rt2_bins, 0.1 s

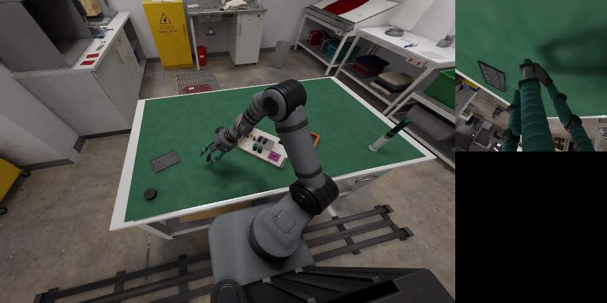R 490 158 67, 14 59 -79, -16 -78 -61, 56. Base. Camera 12 152 735, 58 -13 -80, -22 -98 0

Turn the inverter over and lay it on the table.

0 131 138 126 156 123 126 158 128 128 128
